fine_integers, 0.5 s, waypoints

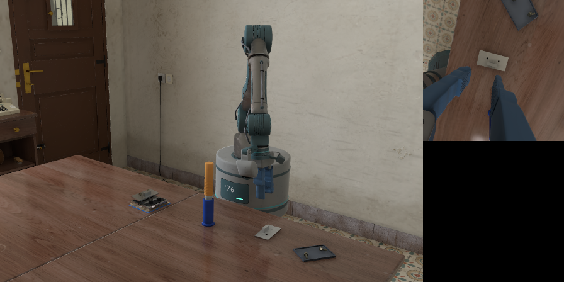R 428 277 901, 3 10 -99, 100 -2 3, 44. Base. Camera 1752 979 1505, -79 -55 -27, -57 82 1
42757,27729,90081,-22049,-21686,-1444,4449,0,0,0

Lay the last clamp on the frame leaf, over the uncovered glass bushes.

44079,29997,81556,-21780,-22662,-192,4451,2,-5,1
